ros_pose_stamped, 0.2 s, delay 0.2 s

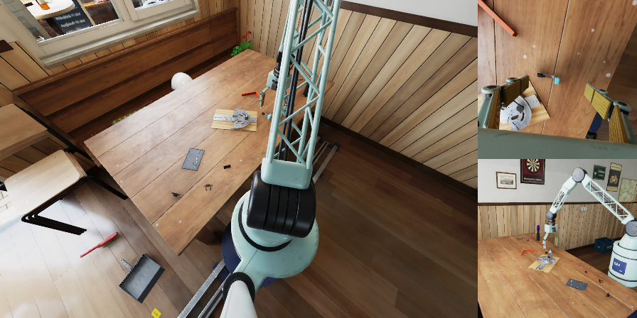R 413 -663 838, 1 7 -100, -100 -6 -2, 148. Base. Head -50 57. Camera 25 156 1571, 35 -42 -84, -77 -64 0
pose: {position: {x: 0.4127, y: -0.6628, z: 0.8382}, orientation: {x: -0.726, y: 0.686, z: 0.019, w: 0.030}}
gripper: {position: 0.1476}
base: {forward: 0.0000, left: 0.0000, turn_left: 0.000}
head: {pan: -0.877, tilt: 0.998}

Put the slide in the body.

pose: {position: {x: 0.4130, y: -0.6595, z: 0.8191}, orientation: {x: -0.727, y: 0.686, z: -0.033, w: -0.019}}
gripper: {position: 0.0783}
